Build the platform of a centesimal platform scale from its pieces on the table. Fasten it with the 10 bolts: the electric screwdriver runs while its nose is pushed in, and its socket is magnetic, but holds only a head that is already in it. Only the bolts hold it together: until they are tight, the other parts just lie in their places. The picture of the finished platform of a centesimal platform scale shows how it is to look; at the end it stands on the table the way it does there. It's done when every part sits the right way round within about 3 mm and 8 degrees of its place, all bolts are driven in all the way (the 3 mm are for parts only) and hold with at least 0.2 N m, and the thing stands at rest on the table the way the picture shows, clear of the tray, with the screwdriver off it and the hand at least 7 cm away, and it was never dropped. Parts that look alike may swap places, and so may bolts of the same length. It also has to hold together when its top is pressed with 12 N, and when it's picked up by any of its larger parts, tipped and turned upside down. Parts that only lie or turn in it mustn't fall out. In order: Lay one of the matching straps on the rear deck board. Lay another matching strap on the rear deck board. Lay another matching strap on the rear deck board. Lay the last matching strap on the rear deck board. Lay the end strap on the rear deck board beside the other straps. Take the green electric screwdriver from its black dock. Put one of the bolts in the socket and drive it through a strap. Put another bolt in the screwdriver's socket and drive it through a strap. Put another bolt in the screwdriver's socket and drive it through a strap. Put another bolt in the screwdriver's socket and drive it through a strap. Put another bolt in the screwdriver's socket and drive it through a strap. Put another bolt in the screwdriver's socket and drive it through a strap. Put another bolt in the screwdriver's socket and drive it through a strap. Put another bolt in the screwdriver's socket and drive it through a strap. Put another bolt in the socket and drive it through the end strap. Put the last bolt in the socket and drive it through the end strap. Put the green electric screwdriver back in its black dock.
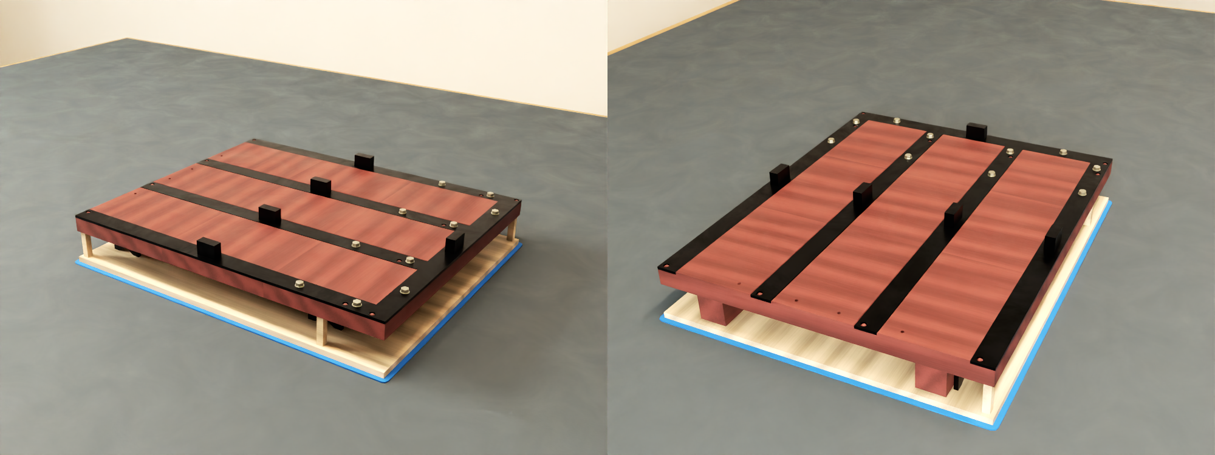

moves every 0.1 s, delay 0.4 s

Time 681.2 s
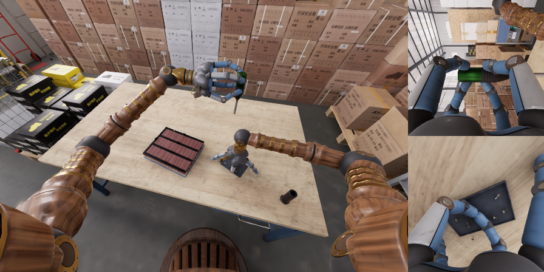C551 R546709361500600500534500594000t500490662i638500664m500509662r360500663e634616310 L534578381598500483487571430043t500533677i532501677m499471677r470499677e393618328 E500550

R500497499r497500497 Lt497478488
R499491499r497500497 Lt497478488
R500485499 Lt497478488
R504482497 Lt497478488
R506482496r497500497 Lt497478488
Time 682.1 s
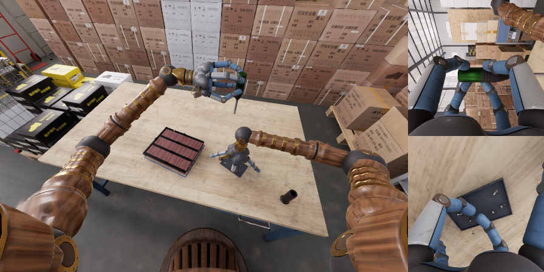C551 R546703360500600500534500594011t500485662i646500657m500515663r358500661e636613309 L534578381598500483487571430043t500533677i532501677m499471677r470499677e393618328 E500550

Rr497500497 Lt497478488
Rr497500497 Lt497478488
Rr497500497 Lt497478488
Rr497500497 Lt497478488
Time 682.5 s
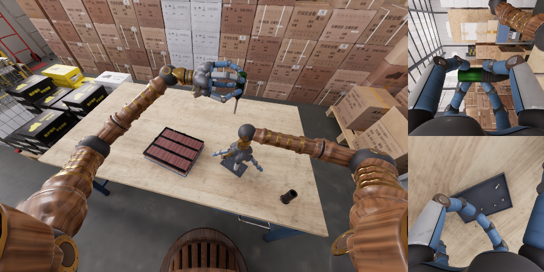C551 R548699360500600500534500594011t500485662i646500657m500515663r360500663e638611309 L534578381598500483487571430043t500533677i532501677m499471677r470499677e393618328 E500550

Lt497478488
Rr495500496 Lt497478488
Lt497478488
Lt497478489
Rr495500496 Lt497478489
Rr495500496 Lt497478488
Lt497478488
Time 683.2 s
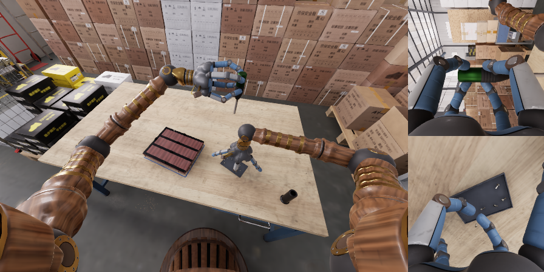C551 R548699359500600500534500594011t500485662i646500657m500515663r363500665e638611309 L534578381598500483487571430043t500533677i532501677m499471677r470499677e393618328 E500550

Lt497478488
Lt497478488
Rr498500498 Lt497478488
Lt497478488
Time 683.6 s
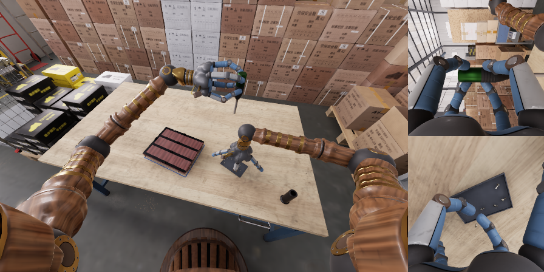C551 R548699359500600500534500594011t500485662i646500657m500515663r356500659e638611309 L534578381598500483487571430043t500533677i532501677m499471677r470499677e393618328 E500550

Lt497478488
Rr497500497 Lt497478489
Lt497478489
Lt497478488
Lt497478488
Lt497478488
Lt497478488
Lt497478488
Lt497478488
Lt497478488
Lt497478489
Lt497478489
Lt497478488
Lt497478488
Lt497478488
Lt497478488
Lt497478488
Lt497478488
Lt497478488
Lt497478489
Lt497478489
Lt497478488
R500497499 L498498499t497478488
R500488499 L490498498t497478488
R499478500 L480498498t497478488
R497467504500497500500e501482510 L473498498t497478488
R496459510500494500500m500501500 L471498498500500500500t497478488
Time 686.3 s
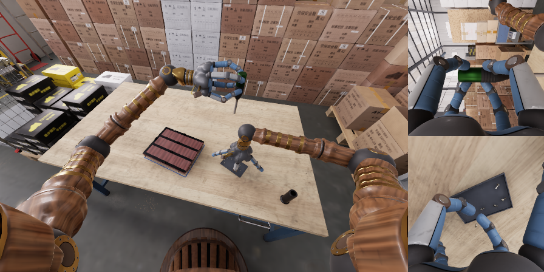C551 R548699359500600500534500594011t500485662i646500657m500515663r356500660e638611309 L534578381598500483487571430043t500533677i532501677m499471677r470499677e393618328 E500550

R490462521500487500500 L476498499t497478489e488500493
R485471533500479499500 L483499499t497478489
R482484542500475499500e473479534 L491499499t497478488
R481494546500473500500t500499500 Lt497478488
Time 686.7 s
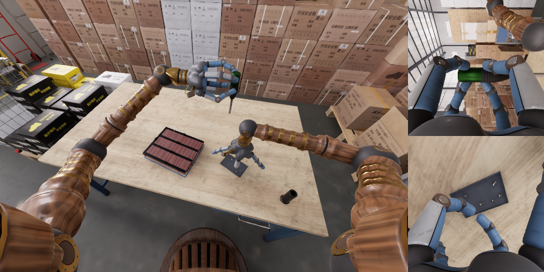C551 R548687361500600500531500595011t500485662i646500657m500515663r356500660e639603312 L525578381599500483488571430043t500533677i532501677m499471677r470499677e387620324 E500550

R480497547500472500500 Lt497478488
R480498547501472500500e465490529 Lt497478488
R480501545501473501500 Lt497478488
R481507542501474500500m500501500 Lt497478488
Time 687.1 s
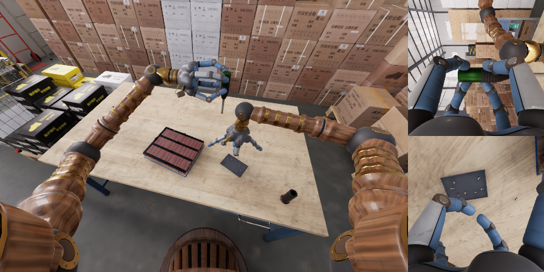C551 R543677374500600500504500600012t500485662i646500657m500516663r356500660e632596322 L519577381599500483488571430043t500533677i532501677m499471677r470499677e385620322 E500550

R484521535502478500500e464505518 Lt497478489
R488534527502484500500 Lt497478489
R495538515502491500500 Lt497478488
R499536504502496500500 Lt497478488
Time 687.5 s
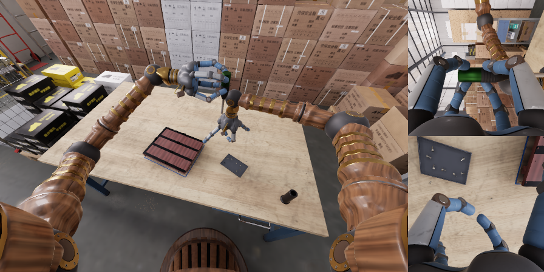C551 R533677395500600499462501592013t500484662i646500657m500516663r356500660e617591334 L519577380599500483487570430043t500533677i532501677m499471677r470499677e385620322 E500550

R501528499e492514499 Lt497478488
R501519498 Lt497478488
R501509499 Lt497478488
Lt497478488
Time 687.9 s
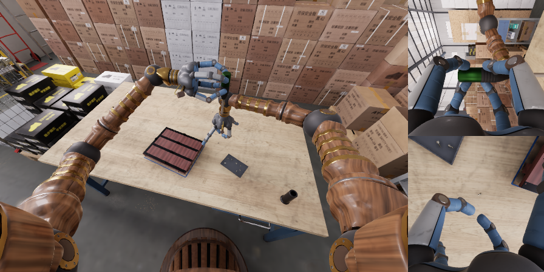C551 R528690407500600499439501579014t500484662i646500657m500517663r356500660e604596340 L519578380599500483488570430043t500533677i532501677m499471677r470499677e385620321 E500550

R501500499 Lt497478489
Lt497478489
Lt497478488
R500499499 Lt497478488
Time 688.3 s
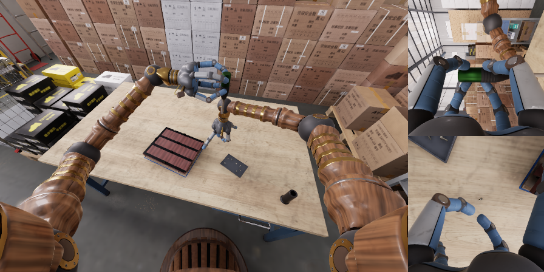C551 R528699408500600500438500579014t500484662i646500657m500517663r356500660e602600339 L519578380599500483488571430043t500533677i532501677m499471677r470499677e385620322 E500550

Lt497478488
Lt497478488
Lt497478488
Lt497478488
Lt497478489
Lt497478489
Lt497478488
Lt497478488
Lt497478488
Lt497478488
Lt497478488
Lt497478488
Lt497478489
Lt497478489
Lt497478488
Lt497478488
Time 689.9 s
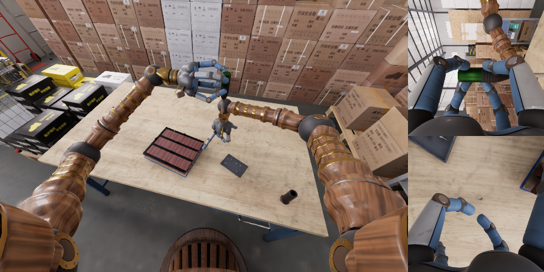C551 R528699408500600500438500579014t500484662i646500657m500517663r356500660e602601339 L519578380599500483488571430043t500533677i532501677m499471677r470499677e385620322 E500550

Lt497478488
Lt497478488
Lt497478488
Lt497478488
Lt497478489
Lt497478489
Lt497478488
Lt497478488
Lt497478488
Lt497478488
Lt497478488
Lt497478488
Lt497478489
Lt497478489
Lt497478488
Lt497478488
Lt497478488
Lt497478488
Lt497478488
Lt497478488
Lt497478489
Lt497478489
Lt497478488
Lt497478488
Lt497478488
Lt497478488
Lt497478488
Lt497478489
Lt497478489
Lt497478488
Lt497478488
Lt497478488m519533478
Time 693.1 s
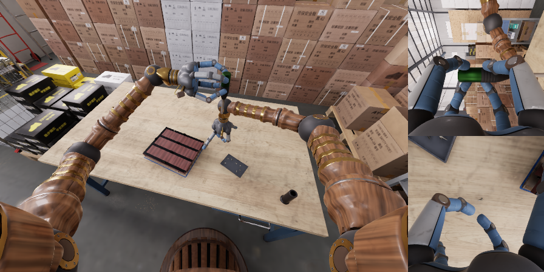C551 R528699408500600500438500579014t500484662i646500657m500517663r356500660e602601339 L519578380599500483488571430043t500533677i532501677m499471677r470499677e385620322 E500550

Lt497478488
Lt497478488
Lt497478488
Lt497478489
Lt497478489
Lt497478488
Lt497478488
Lt497478488
Lt497478488
Lt497478488
Lt497478488
Lt497478488
Lt497478488
Lt497478488
Lt497478488
Lt497478488
Lt497478488
Lt497478488
R499504498500499500500 Lt497478488
R497512496500496500500 Lt497478488
R496517495500495500500 Lt497478488
R496519494500495500500 Lt497478488
R496517495500496500500 Lt497478488
R498512497 Lt497478488
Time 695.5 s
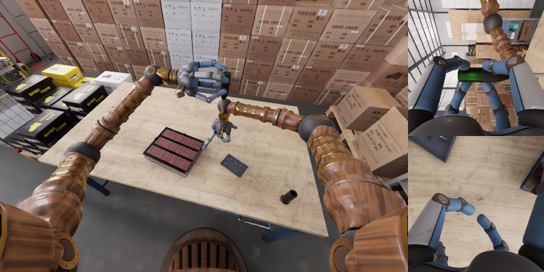C551 R528700408500600500438500578014t500484662i646500657m500517663r356500660e602601339 L519578380599500483488571430043t500533677i532501677m499471677r470499677e385620322 E500550

R499507498500499500500 Lt497478488
R499504498 Lt497478488
Rt500499501e496500502 Lt497478488
Lt497478488
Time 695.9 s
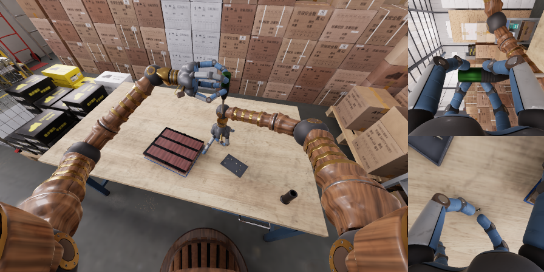C551 R526709406500600500432501574014t500484662i646500657m500517663r356500660e599606338 L519578380599500483488570430043t500533677i532501677m499471677r470499677e385620322 E500550

Rm501501502 Lt497478488
Rt500501501m501499501r498500498 L500499499t497478488
Rt500504501m500497501 Lt497478488
Rm500496501 Lt497478488
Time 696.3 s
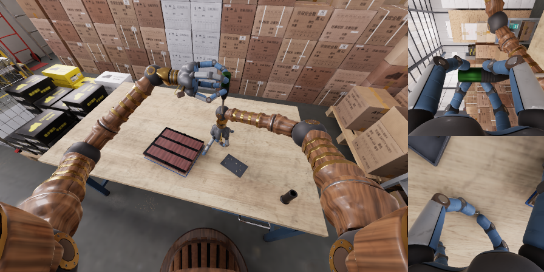C551 R526710406500600500432500573013t500484662i646500657m500516662r356500660e598606339 L519578380599500483488571430043t500533677i532501677m499471677r470499677e385620322 E500550

Rt500504501 Lt497478488
Rt500504501m501496501 Lt497478488
Rt500504501m501496501 Lt497478488
Rt500504501m501496501 Lt497478488
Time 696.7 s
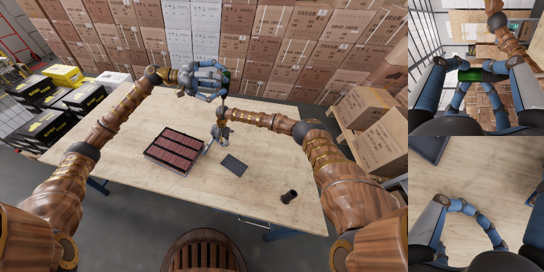C551 R526710406500600500432500573009t500486662i646500657m499515662r357500661e598605339 L519577381599500483488571430043t500533677i532501677m499471677r470499677e385620322 E500550

Rt500503500m500496500 Lt497478488
R501503498500500500500t500500499m500499500 Lt497478488
R501501498t500501499i496500504m500497498r499500499 Lt497478488
R501498498i494500505r501500501 Lt497478488
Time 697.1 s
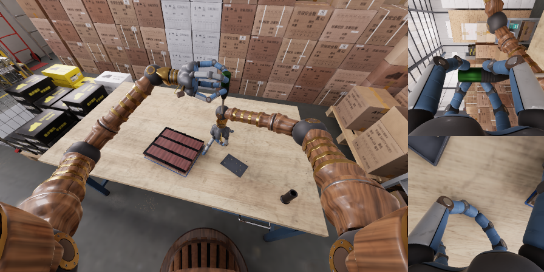C551 R526710406500600500432500573000t500491662i646500657m500510662r357500661e598605339 L519577381599500483488571430043t500533677i532501677m499471677r470499677e385620322 E500550

R501494498i492500506r502500501 Lt497478488
R501491498i494500505r501500501 Lt497478488
R500490498i495500504 Lt497478488
R500490499r504500503 Lt497478488
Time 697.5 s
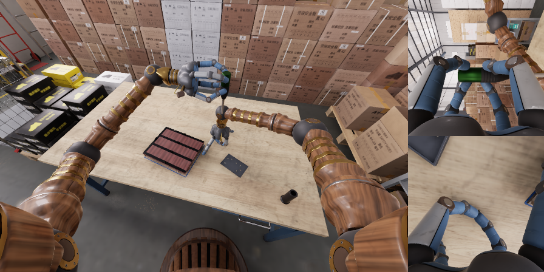C551 R526709406500600500432500573000t500492662i643500660m500509662r359500662e599605339 L519578380599500483488570430043t500533677i532501677m499471677r470499677e385620322 E500550

Ri497500502r502500501 Lt497478488
R500498499 Lt497478488
Rr502500501 Lt497478488
Ri499500500r504500503 Lt497478488
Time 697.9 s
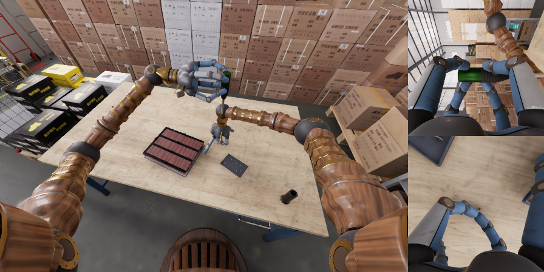C551 R526706405500600500432500573000t500492662i637500665m500509662r359500662e600604339 L519577380599500483488571430043t500533677i532501677m499471677r470499677e385620322 E500550

Lt497478488
Lt497478488
Lt497478488
Lt497478488
Lt497478488
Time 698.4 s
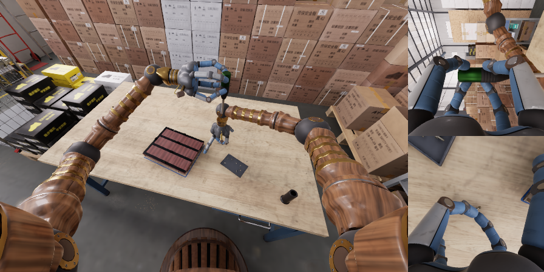C551 R526705405500600500432500573000t500492662i634500667m500509662r364500665e600604339 L519577380599500483488570430043t500533677i532501677m499471677r470499677e385620322 E500550

Lt497478488
Lt497478488
Lt497478488
Lt497478488
Lt497478488
Lt497478488
Lt497478488
Lt497478488
Lt497478488
R501495500t500501499i502500499m500499499r498500499 Lt497478488
R503491502t500499500i506500496m501500500r493500495 Lt497478488
R504488503t500493500i509500494m500506500r490500492 Lt497478488
R503488503t500498500i509500493m500501500r491500492 Lt497478488
R503490502t500494501i507500495m500506501 Lt497478488
R503493502t500495501m500505501e498495502 Lt497478488
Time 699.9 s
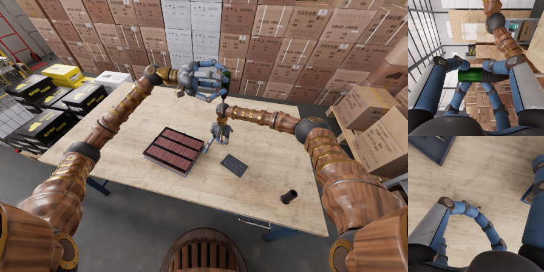C551 R526705406500600500432500573000t500492662i634500666m500509662r365500667e600603339 L519577380599500483488570430043t500533677i532501677m499471677r470499677e385620322 E500550

R502495501t500495500 Lt497478488
Lt497478488
Lt497478488
Lt497478488
